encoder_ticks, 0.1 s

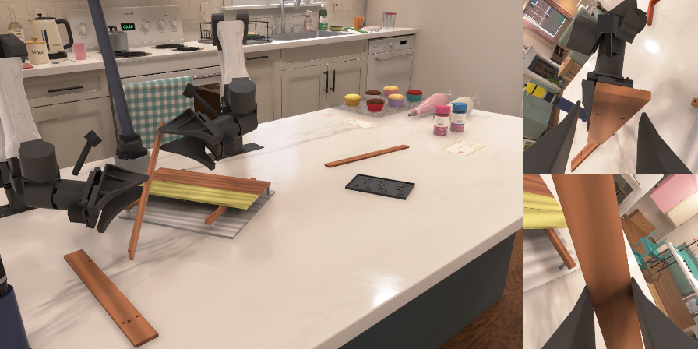R joints 1 12 151 -58 37 107, 403 -131 881, 57 81 -16, 48 -17 86, 34. L joints 29 13 125 -27 31 99, 333 -44 939, 0 -98 -19, -47 16 -87, 51. Camera 1176 -420 1209, -75 55 -37, 60 80 -3
2064,2187,3766,1385,2474,3268,34,2378,2201,3473,1737,2396,3179,51

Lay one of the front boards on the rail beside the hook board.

2064,2187,3766,1385,2475,3271,31,2378,2202,3474,1737,2397,3178,31
